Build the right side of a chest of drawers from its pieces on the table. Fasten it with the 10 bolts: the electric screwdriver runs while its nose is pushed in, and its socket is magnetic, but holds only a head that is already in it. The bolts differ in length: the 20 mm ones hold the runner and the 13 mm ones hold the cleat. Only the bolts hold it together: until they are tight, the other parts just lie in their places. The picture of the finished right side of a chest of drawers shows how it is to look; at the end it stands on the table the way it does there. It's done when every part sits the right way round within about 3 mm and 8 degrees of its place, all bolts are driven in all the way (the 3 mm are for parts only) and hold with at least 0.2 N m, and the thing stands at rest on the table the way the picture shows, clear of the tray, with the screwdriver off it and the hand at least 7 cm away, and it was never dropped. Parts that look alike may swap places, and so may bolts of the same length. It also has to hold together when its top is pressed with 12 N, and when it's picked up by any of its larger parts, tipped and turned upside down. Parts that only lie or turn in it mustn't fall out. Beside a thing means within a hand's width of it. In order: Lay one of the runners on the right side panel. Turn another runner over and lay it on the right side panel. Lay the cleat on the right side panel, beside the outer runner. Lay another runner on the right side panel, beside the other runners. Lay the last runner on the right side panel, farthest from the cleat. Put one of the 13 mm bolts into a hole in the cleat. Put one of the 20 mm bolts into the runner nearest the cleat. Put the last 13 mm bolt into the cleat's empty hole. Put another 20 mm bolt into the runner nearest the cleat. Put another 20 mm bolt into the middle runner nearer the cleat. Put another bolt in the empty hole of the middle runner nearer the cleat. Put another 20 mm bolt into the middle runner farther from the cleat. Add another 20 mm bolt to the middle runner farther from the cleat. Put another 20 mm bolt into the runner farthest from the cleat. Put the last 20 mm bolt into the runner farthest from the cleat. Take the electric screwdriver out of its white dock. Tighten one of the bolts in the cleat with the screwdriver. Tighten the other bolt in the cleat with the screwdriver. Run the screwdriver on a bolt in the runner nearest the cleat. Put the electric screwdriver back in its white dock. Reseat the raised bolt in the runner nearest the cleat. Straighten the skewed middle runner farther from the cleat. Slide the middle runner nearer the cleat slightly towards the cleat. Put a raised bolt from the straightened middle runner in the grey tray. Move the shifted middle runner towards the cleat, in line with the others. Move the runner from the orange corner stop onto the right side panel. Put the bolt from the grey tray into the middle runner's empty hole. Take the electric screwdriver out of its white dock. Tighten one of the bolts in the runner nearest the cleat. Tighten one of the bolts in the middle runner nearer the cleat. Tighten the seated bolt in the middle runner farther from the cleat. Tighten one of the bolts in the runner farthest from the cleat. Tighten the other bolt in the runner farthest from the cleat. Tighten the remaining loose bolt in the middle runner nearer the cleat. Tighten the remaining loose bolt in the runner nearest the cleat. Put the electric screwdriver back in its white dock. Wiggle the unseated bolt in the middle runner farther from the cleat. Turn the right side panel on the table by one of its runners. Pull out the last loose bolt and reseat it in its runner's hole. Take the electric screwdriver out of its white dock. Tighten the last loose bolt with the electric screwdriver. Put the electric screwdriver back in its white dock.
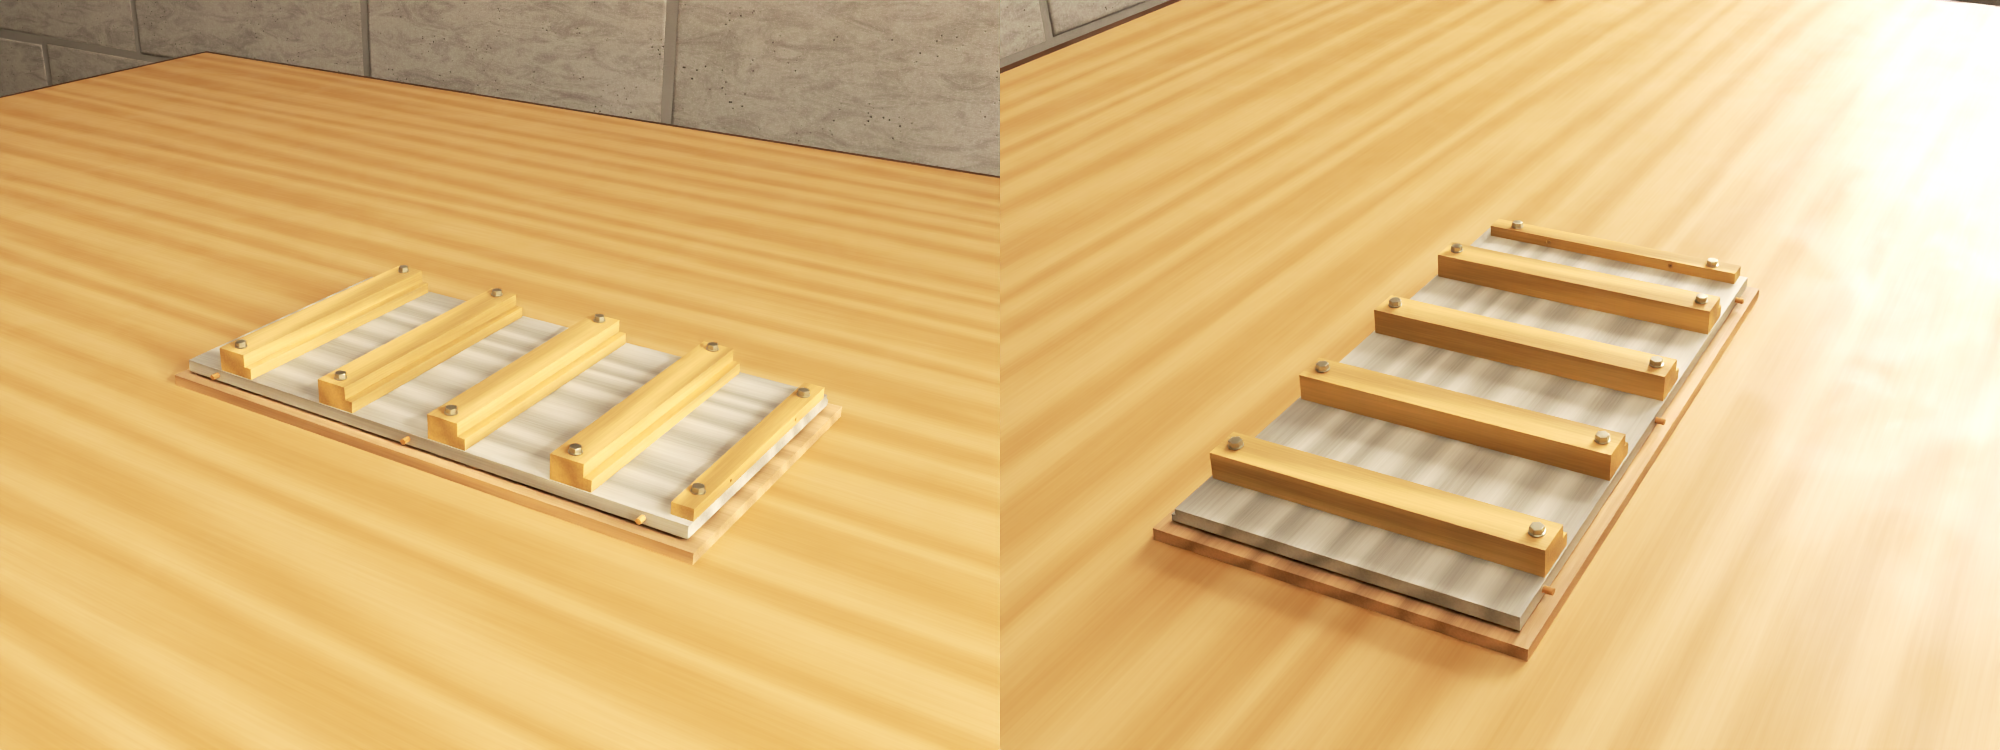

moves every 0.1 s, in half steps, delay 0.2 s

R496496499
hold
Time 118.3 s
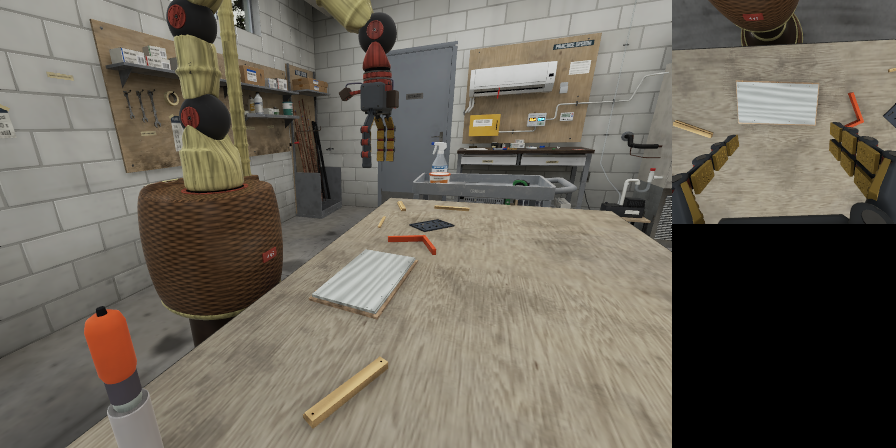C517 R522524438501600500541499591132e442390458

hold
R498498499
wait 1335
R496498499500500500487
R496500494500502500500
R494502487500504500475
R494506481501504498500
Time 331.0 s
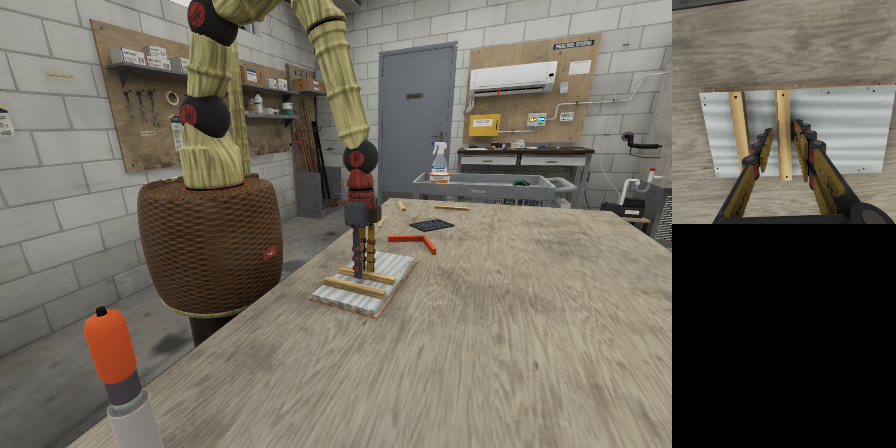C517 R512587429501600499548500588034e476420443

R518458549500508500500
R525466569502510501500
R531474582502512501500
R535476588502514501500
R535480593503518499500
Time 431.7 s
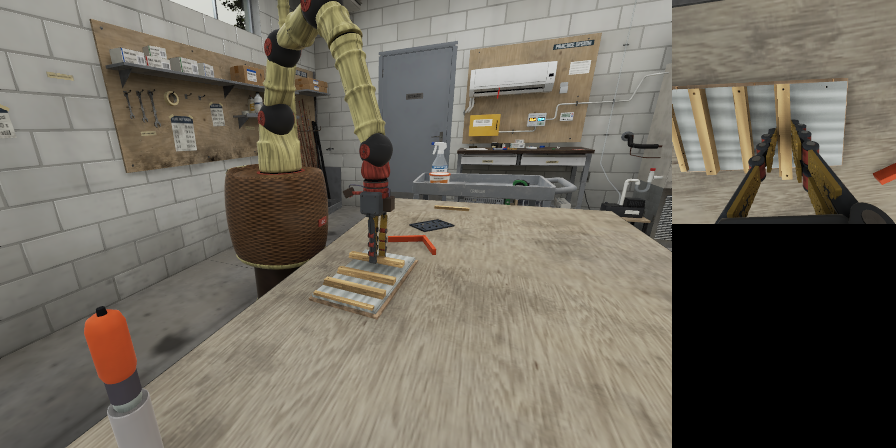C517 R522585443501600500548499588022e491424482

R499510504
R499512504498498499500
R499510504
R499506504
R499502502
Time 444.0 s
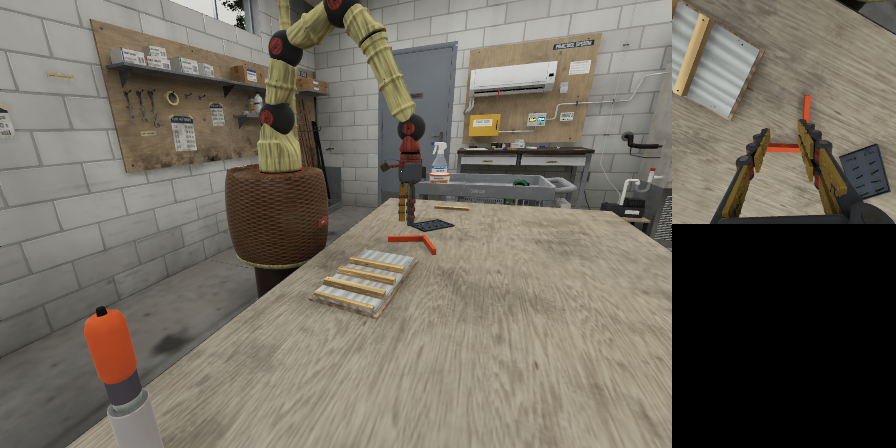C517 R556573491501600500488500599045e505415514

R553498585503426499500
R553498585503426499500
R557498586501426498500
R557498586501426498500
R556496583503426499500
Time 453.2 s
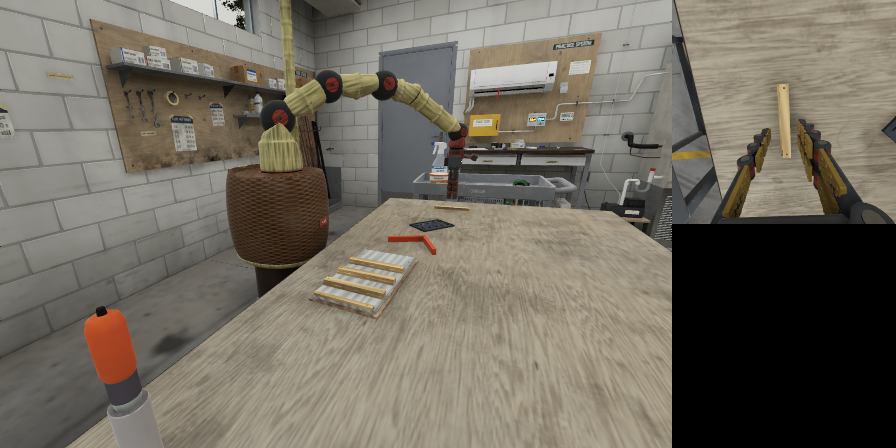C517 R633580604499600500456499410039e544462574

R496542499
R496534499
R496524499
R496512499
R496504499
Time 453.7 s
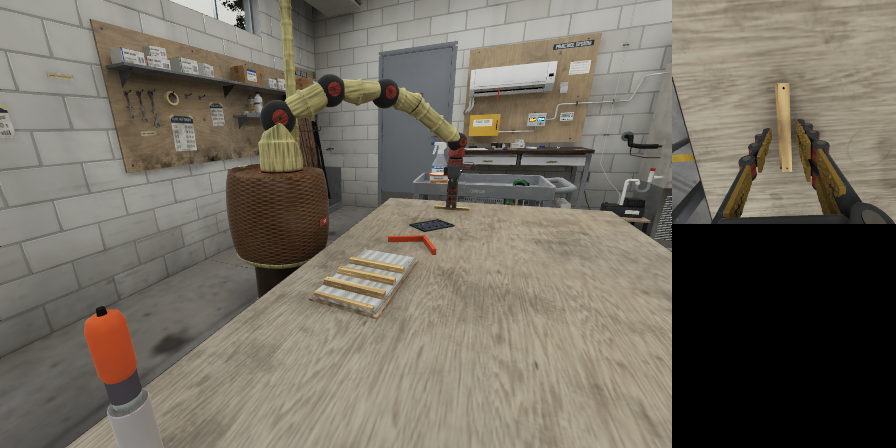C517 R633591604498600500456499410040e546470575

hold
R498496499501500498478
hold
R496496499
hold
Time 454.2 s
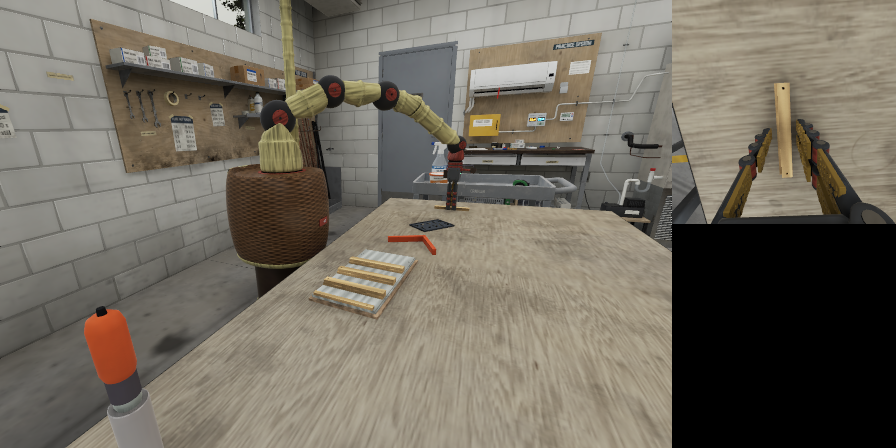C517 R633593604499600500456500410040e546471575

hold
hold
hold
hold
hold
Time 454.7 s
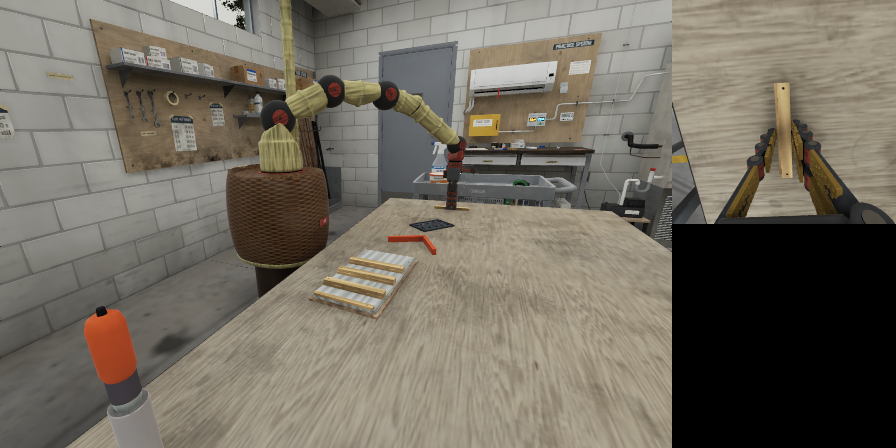C517 R633593604499600500456500410022e546471575

R496496499500500500494
hold
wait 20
R498494499
R496488499
R495480496
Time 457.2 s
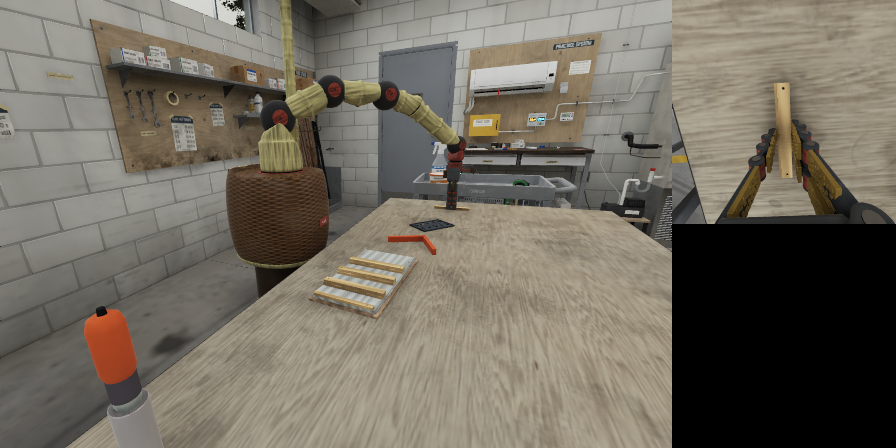C517 R633593604499600500456500410022e546471575

R491468490500502500500
R484460479500506500500
R474458462500510500500
R461460445500516500500
R450464429500520500500
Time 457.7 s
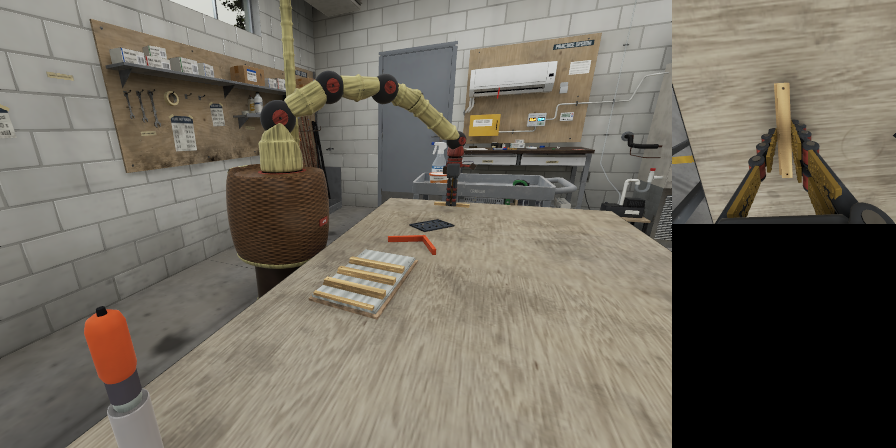C517 R631586600499600500452500412022e543461572

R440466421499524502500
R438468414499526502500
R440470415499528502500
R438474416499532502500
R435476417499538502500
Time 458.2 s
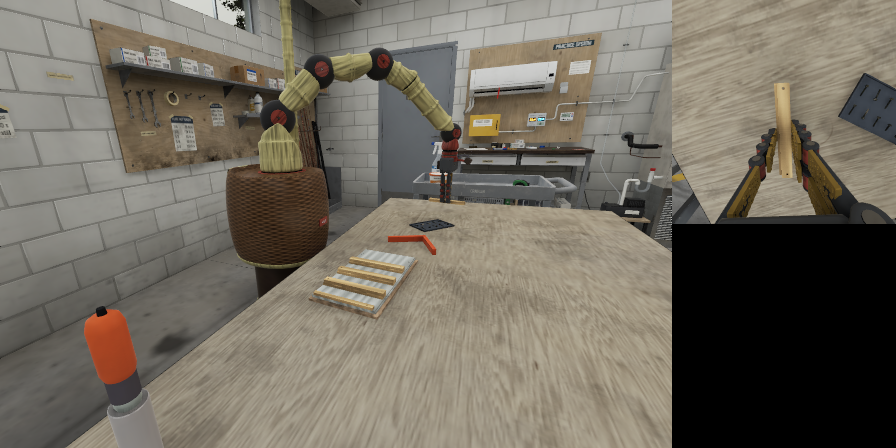C517 R616578579500600501434501425022e536441561

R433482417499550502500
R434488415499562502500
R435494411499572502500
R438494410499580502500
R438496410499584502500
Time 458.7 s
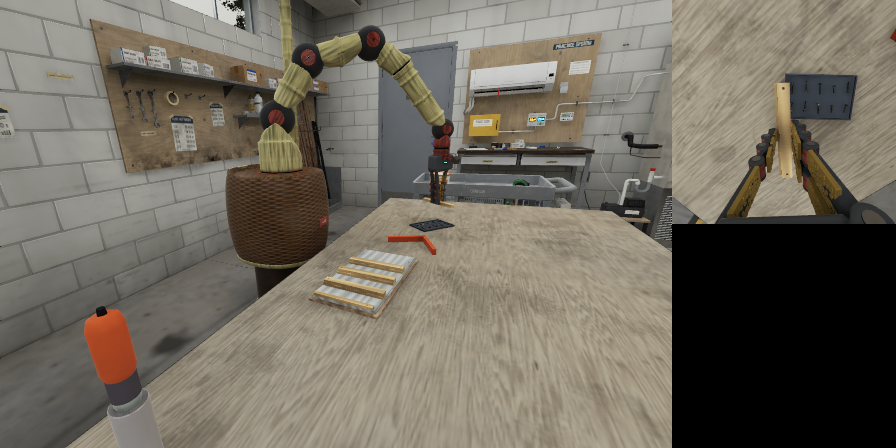C517 R601575559500600502409501459019e528430551

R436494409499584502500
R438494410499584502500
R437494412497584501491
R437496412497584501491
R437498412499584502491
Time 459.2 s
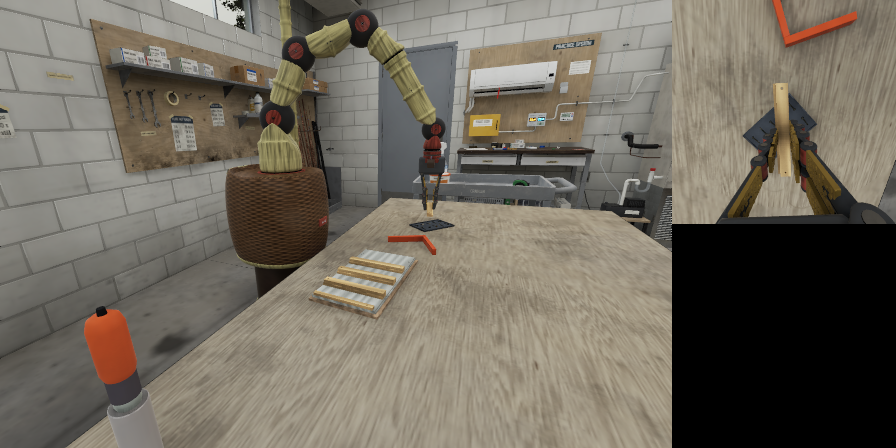C517 R585575534501600502406500535018e520422538

R438498410499586502500
R438498410499584502514
R439498413499584502500
R437500412499582502495
R437500412497574501500
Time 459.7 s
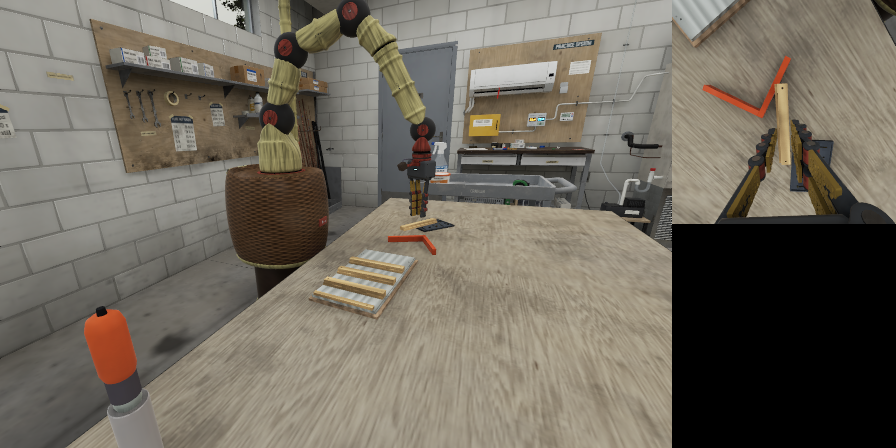C517 R567575509501600502466499594032e511417523

R515496527500476500500
hold
hold
hold
hold
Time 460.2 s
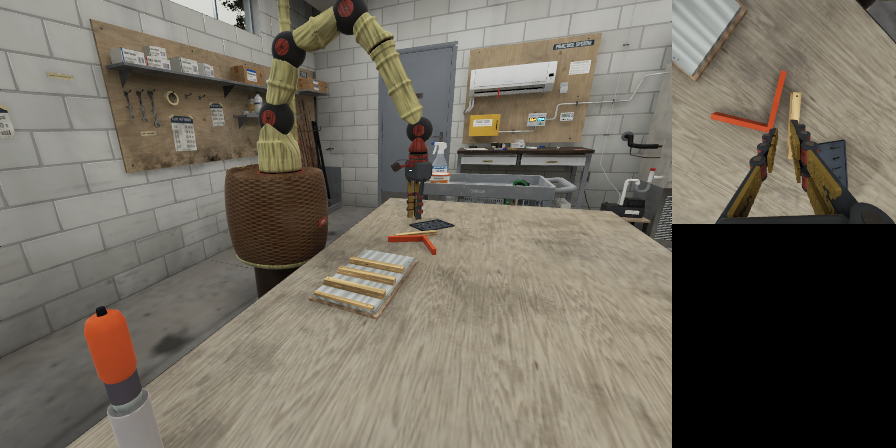C517 R566575507501600502471499596017e511417522

hold
hold
hold
hold
hold
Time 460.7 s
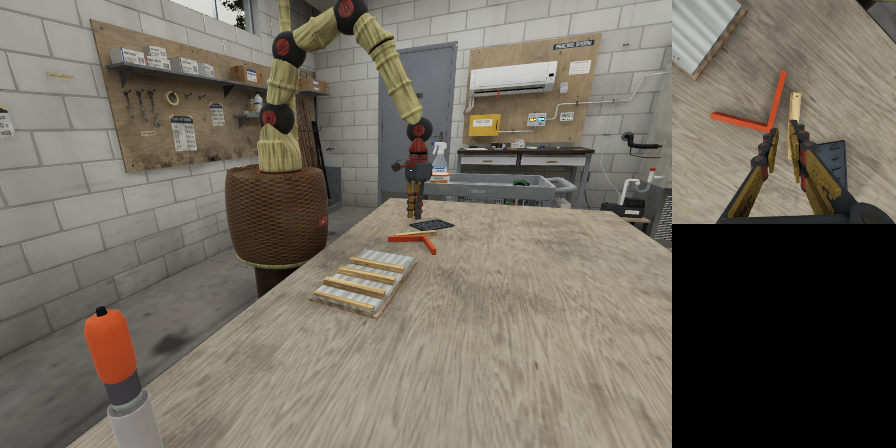C517 R566575507501600502471499596017e511417522

hold
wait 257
R498498499500500500509
R500500500
R500502504500502500517
R501508509501506498500
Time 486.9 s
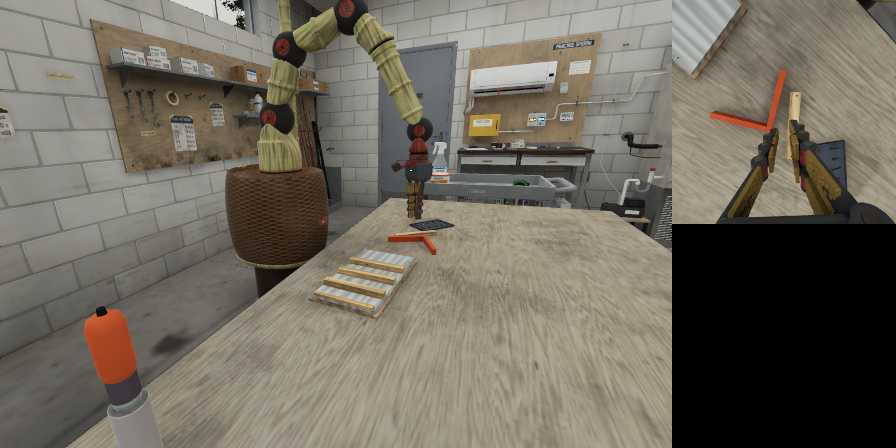C517 R566575507501600502471499596018e511417522

R501516513499508497520
R502522516498508499500
R504528519500510500500
R502534516500510500500
R502536511
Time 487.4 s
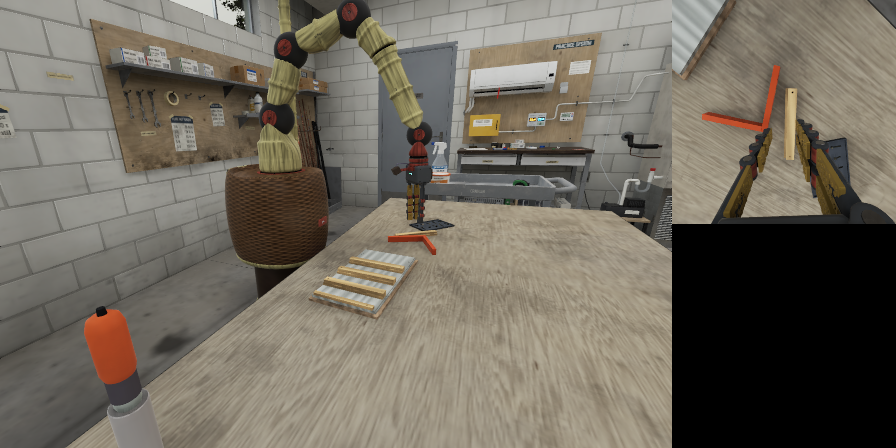C517 R567579510502600501475499597038e513420523

R500536506500504500500
R499534504
R497530501
R498520499
R496512499
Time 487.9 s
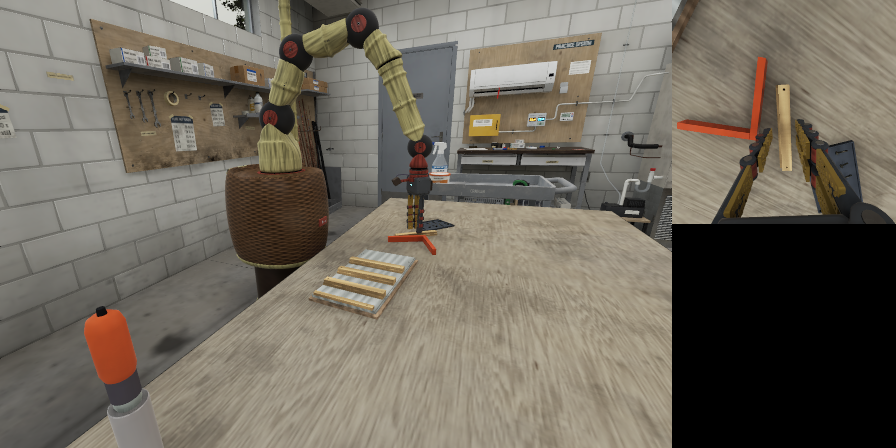C517 R568589513501600501481499598038e519427524

R498506499
R498502499
hold
R498498499501500498480
hold
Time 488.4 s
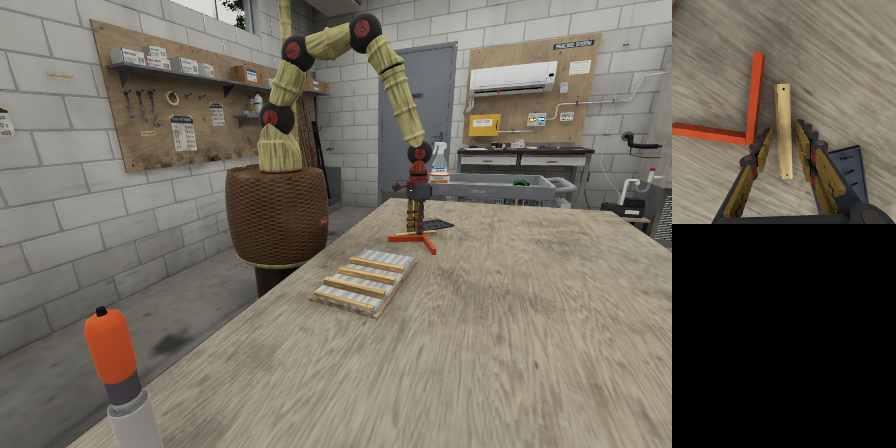C517 R568593513501600501481499598038e521430524

hold
hold
hold
hold
hold
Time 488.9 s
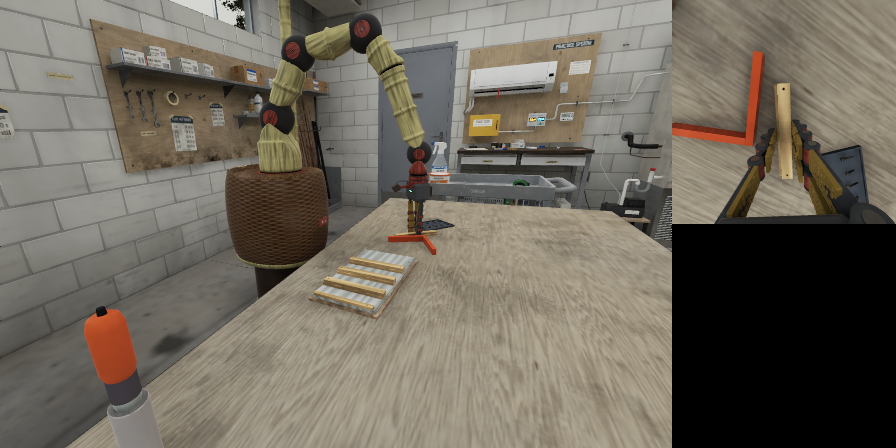C517 R568593513502600501481499598022e521430523

R496496499500500500494
hold
R498496499
hold
hold
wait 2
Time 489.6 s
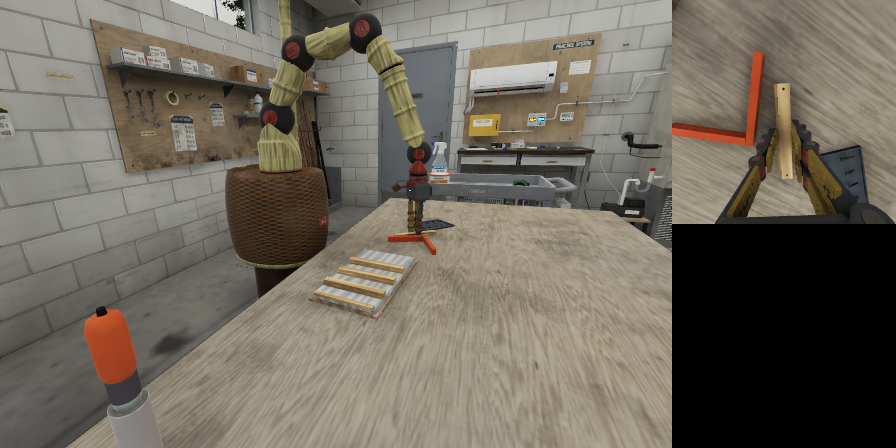C517 R568593513502600501481499598022e521430523

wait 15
R498494499
R498488499
R497478497
R493464491
R486454482500502500500
R475446469500506500500
R466444455500510500500
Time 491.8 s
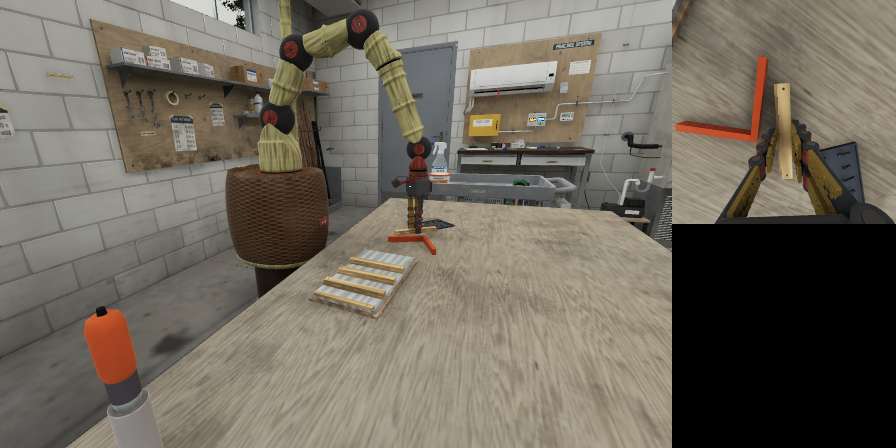C517 R567588512502600501481499598022e519427523

R458446437500516500500
R451458426499522502500
R447472420499530502500
R445482419499538502500
R444490417499542502500
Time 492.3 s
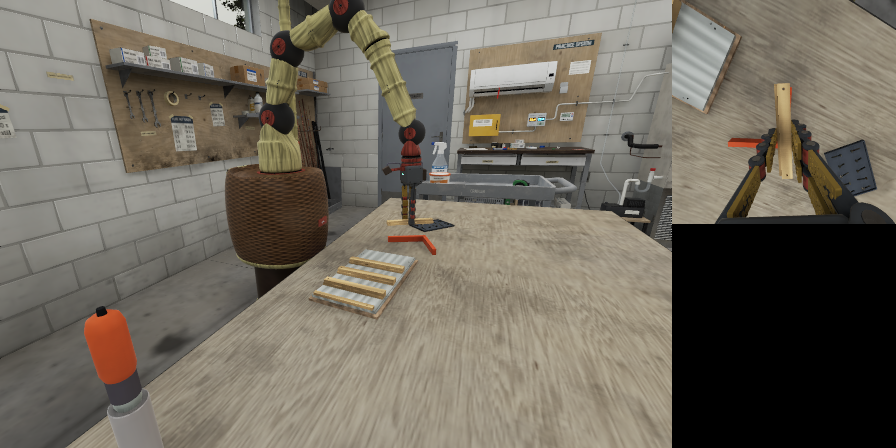C517 R557576497502600501495499600022e508417517

R444496417499544502500
R442500416497542501500
R441504418497538501500
R442508422497530501500
R445516430497522501500
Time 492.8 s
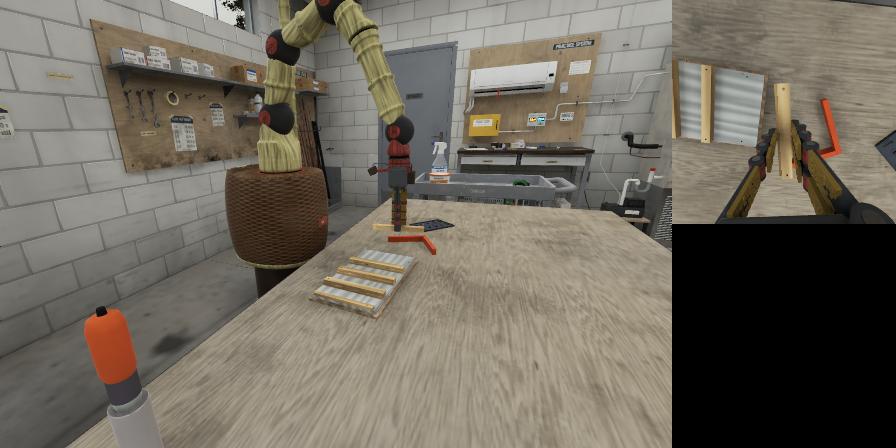C517 R543575475502600501532499595022e499415505

R456526442497516501500
R469532458499510502500
R483532476
R494526489498502499500
R499518497
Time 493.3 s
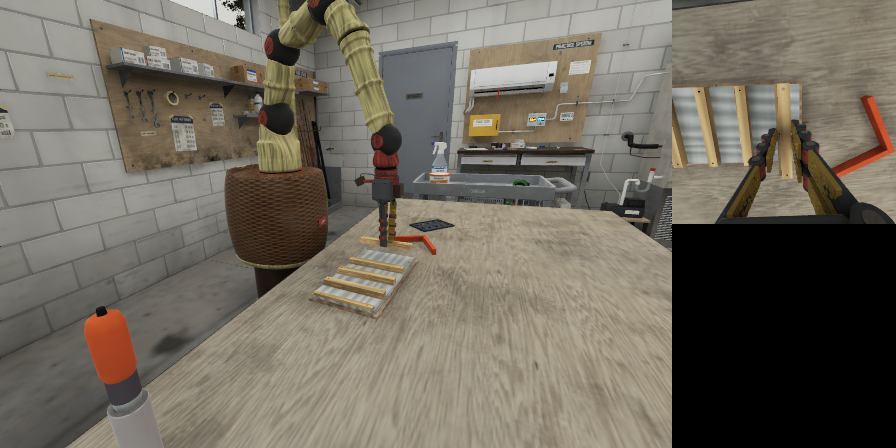C517 R531581459502600501547499588022e495419494

R499508502
R499502502
hold
hold
hold
hold
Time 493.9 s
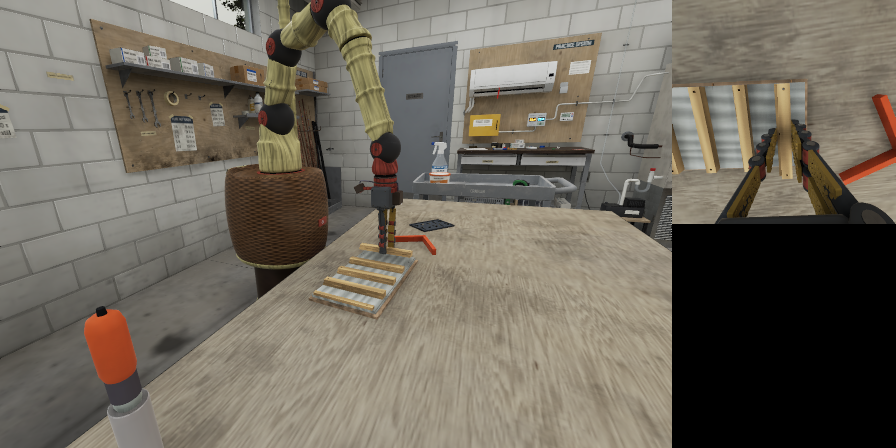C517 R531585458502600500548499588022e496422491

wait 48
R499498502
R499502502
R499506504
R499512504
R499514504499500497500
R497512501
R497508501
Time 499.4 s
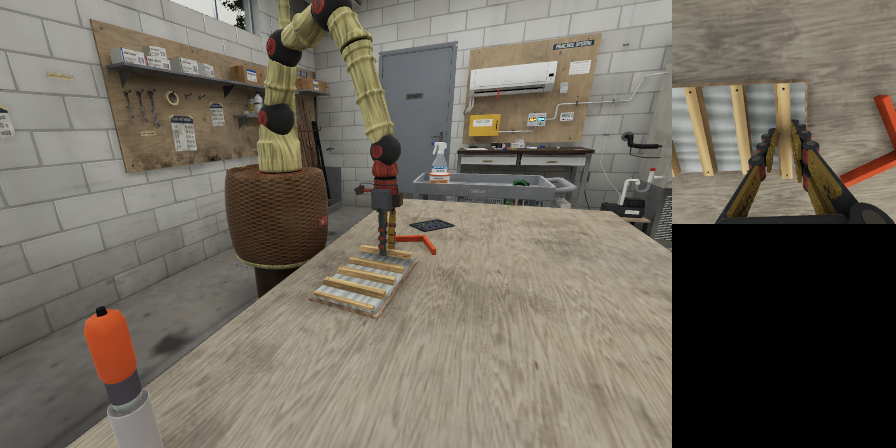C517 R531587459502600500548499588022e497424491

hold
R499502502
hold
hold
hold
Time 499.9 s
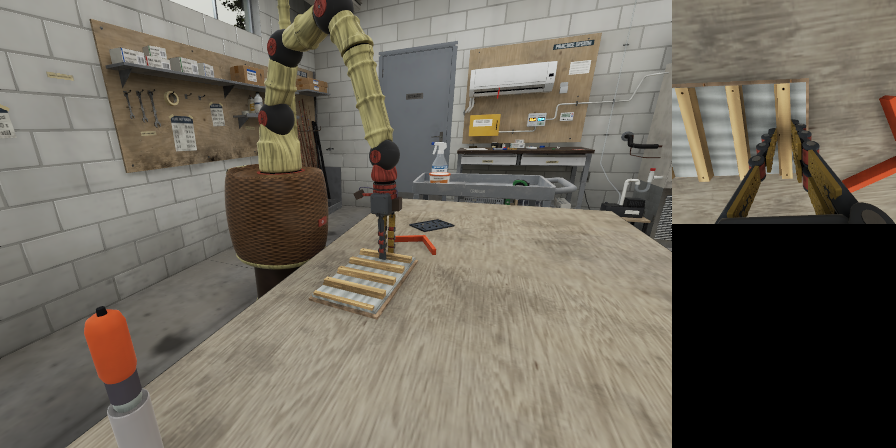C517 R531590459503600499548499588022e498425490

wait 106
R497498501500500500514
R497498501500500500513
hold
hold
hold
hold
R499498502
hold
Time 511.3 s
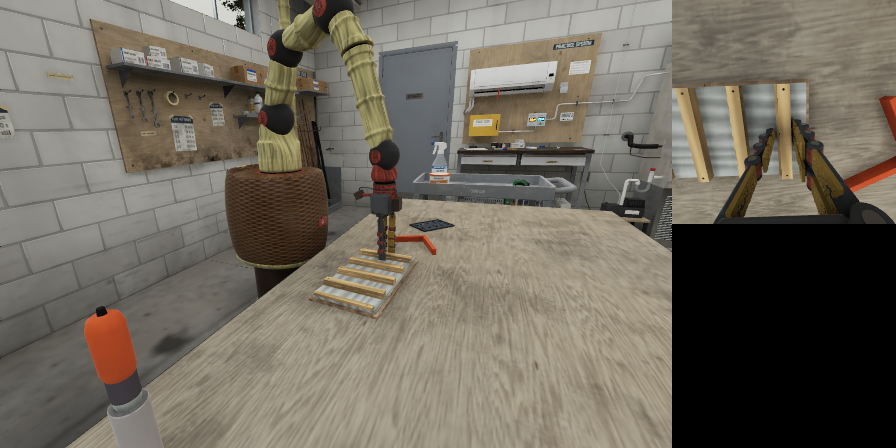C517 R531590459503600500548499588034e498425490

hold
R499492502
R500484500
R500470500
R500462504498500499503
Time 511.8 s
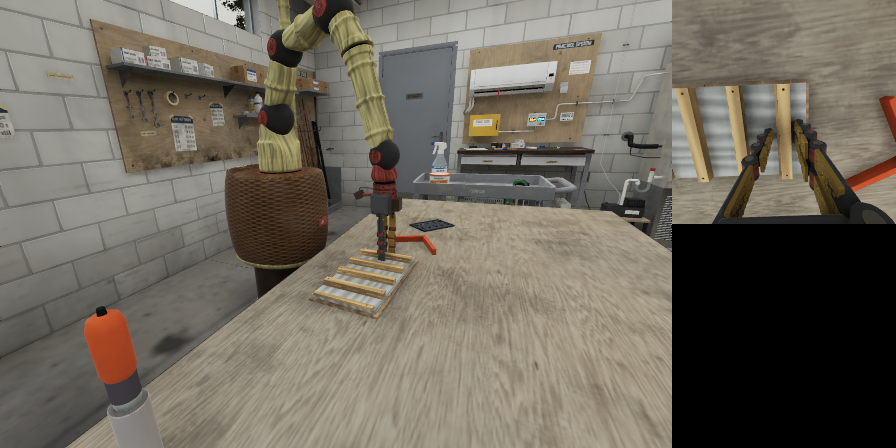C517 R531590459503600500548499588035e498425490

R508454514498502499500
R518454526500504500505
R532458544500508500500
R540468562502512501500
R552474578502514501500
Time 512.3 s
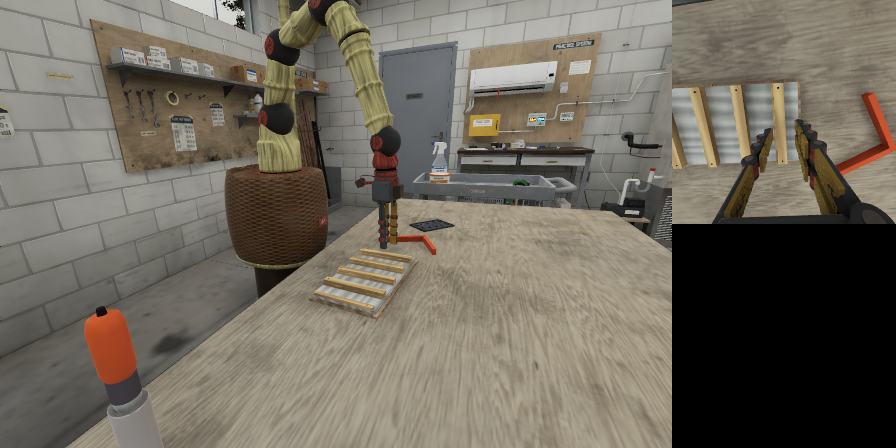C517 R533580461503600499549500587038e495418495

R559482587502516501500
R563486588500516500500
R561490587501516498500
R562492590503516499500
R561496592503516499500
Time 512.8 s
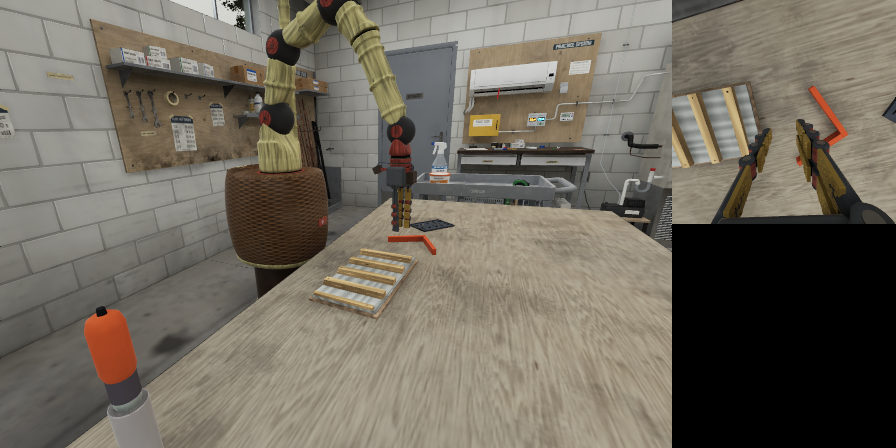C517 R547575482502600498560500580040e501415509

R565498589503516499500
R563500588503518499500
R565500587503518499500
R563502586503516499500
R561508587503516499500
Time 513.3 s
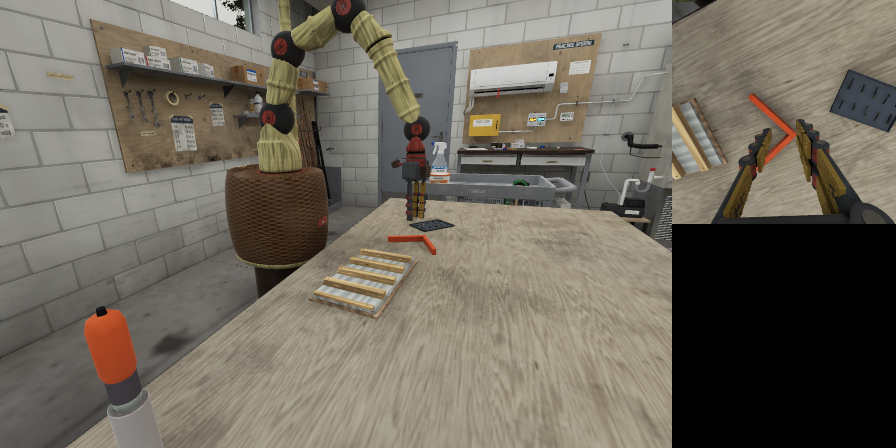C517 R565574506502600498571500570040e510416522

R560512585503516499500
R552514578503514499500
R543512566503512499500
R530508546503508499500
R518504526503506497500
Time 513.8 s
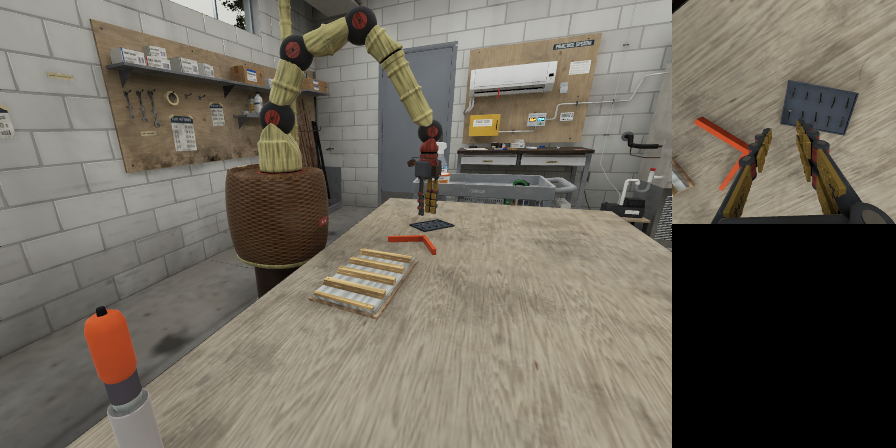C517 R582577530501600498581501558040e521424536

R506500511
R499498502501500498500
R498496499
hold
hold
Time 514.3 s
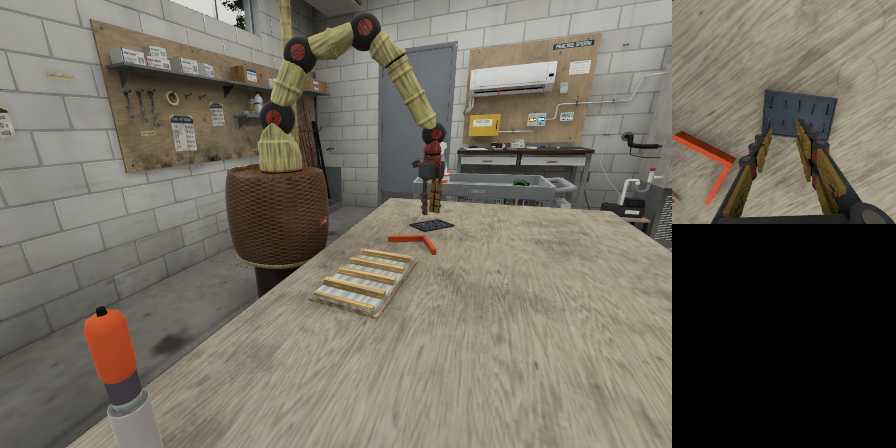C517 R586579536502600499583499555040e522425538

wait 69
R496498499500500500488
R496506499500502500500
R496516499500504500475
R494528498500504500500
R494534498500506500471
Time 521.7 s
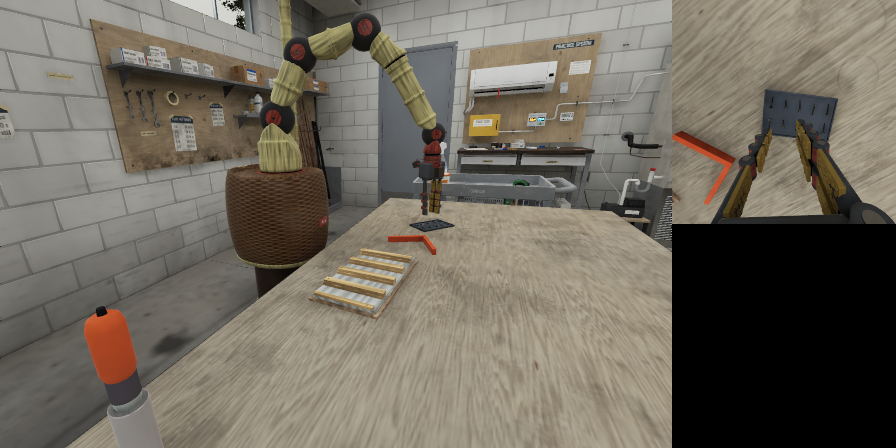C517 R586580536502600499584499555040e523426538

R497536497501506498500
R499534497501504498500
R499530497
R498524499
R498516499
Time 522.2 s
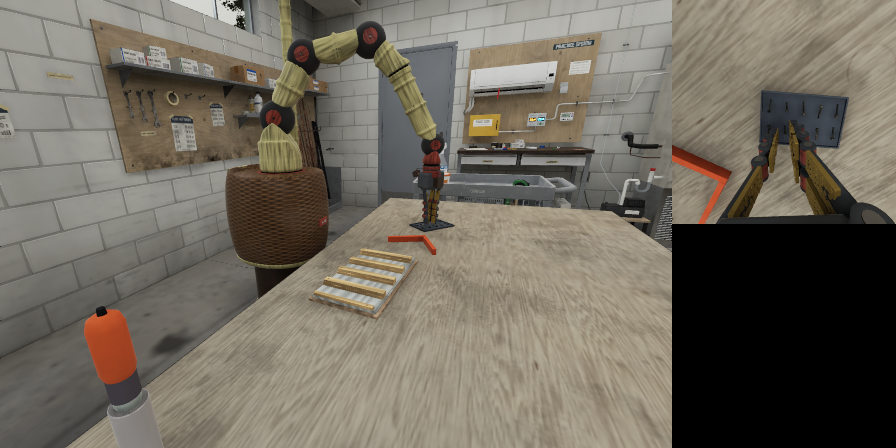C517 R586589535501600499586499551012e527432538

R498506499
hold
hold
R498498499500502500496
hold
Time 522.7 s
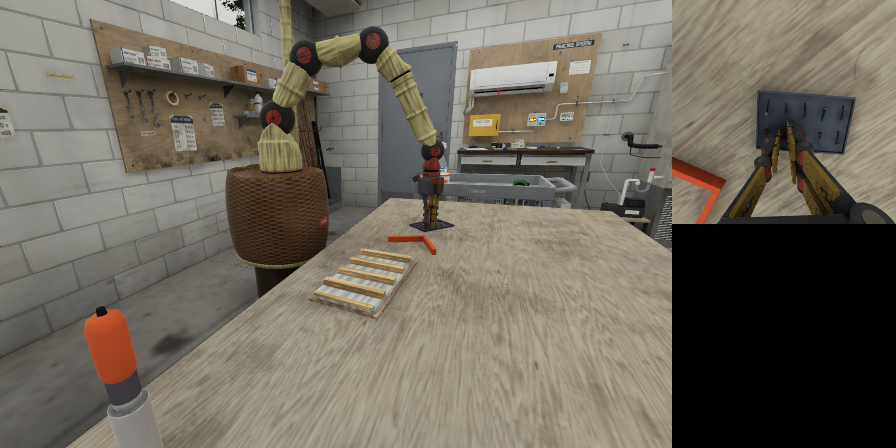C517 R586593535502600499586499551011e529435537

R498498499500500500500
hold
hold
hold
hold
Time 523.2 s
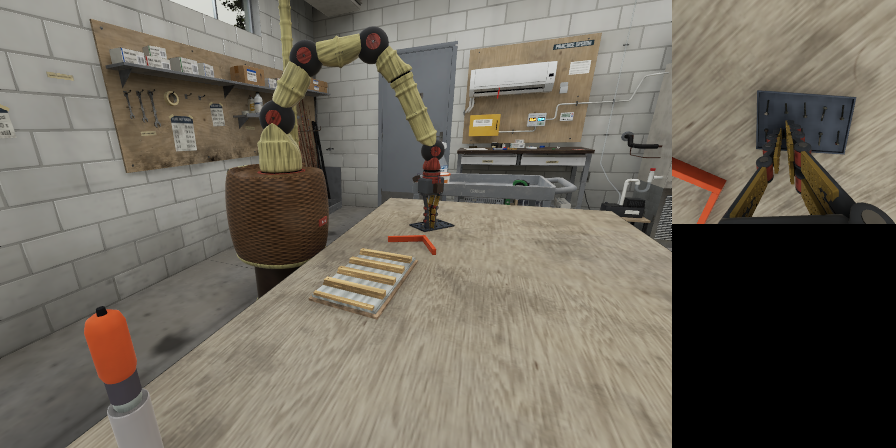C517 R586593535501600499586499551007e529435537

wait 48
R498492499
R498486499
R495474490500502500500
R491466477500506500500
R487456461500512500500
R482454446500516500500
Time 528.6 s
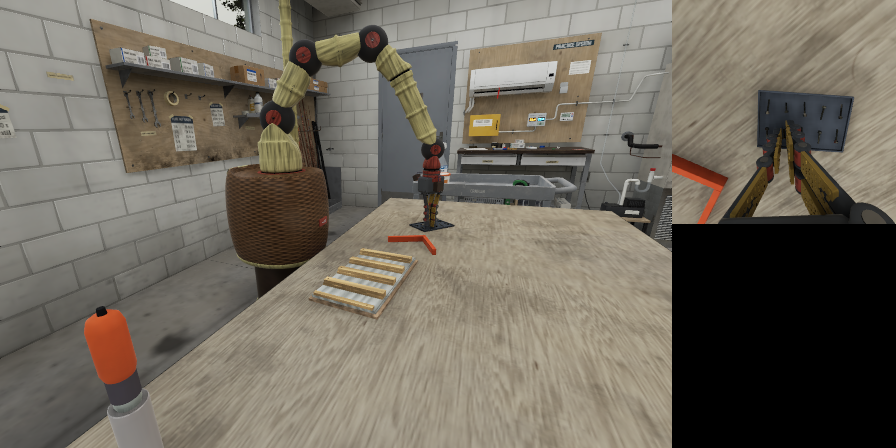C517 R586591534501600499587499550007e528434537

R479458426500522500500
R474466411500526500500
R473476402500530500500
R472486399500530500500
R472498399499530502500
